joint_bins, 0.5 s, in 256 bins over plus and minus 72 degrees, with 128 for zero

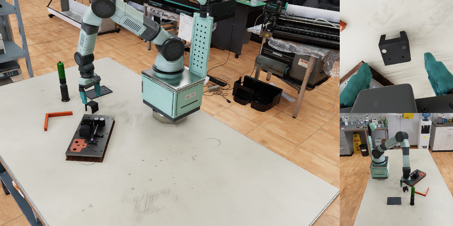R joints 22 49 -24 118 48 29 -9, 305 -283 83, -3 10 -99, -96 -27 0, 89. Camera 1001 1020 933, -59 -60 -54, -74 68 5

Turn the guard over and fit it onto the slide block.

131 130 131 128 130 126 126 194
